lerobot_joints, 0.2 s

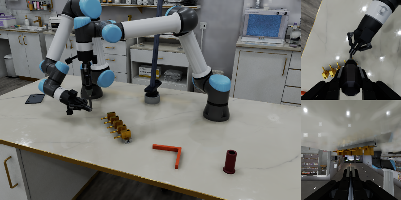R joints -24 9 140 97 30 35, 420 -206 97, 0 95 -31, -100 0 0, 3. L joints 48 28 67 95 90 -13, 422 -184 259, -1 0 -100, -87 -49 1, 34. Camera 1453 545 674, -86 -33 -39, -36 93 1
{"right_j1.pos": -24.2, "right_j2.pos": 8.9, "right_j3.pos": 139.6, "right_j4.pos": 97.4, "right_j5.pos": 29.8, "right_j6.pos": 34.9, "right_grip.pos": 3, "left_j1.pos": 48.0, "left_j2.pos": 28.4, "left_j3.pos": 67.0, "left_j4.pos": 95.2, "left_j5.pos": 89.8, "left_j6.pos": -12.7, "left_grip.pos": 40}

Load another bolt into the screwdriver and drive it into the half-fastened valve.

{"right_j1.pos": -24.2, "right_j2.pos": 8.9, "right_j3.pos": 139.5, "right_j4.pos": 97.1, "right_j5.pos": 29.8, "right_j6.pos": 34.7, "right_grip.pos": 0, "left_j1.pos": 48.1, "left_j2.pos": 28.4, "left_j3.pos": 67.3, "left_j4.pos": 95.5, "left_j5.pos": 90.0, "left_j6.pos": -12.7, "left_grip.pos": 0}
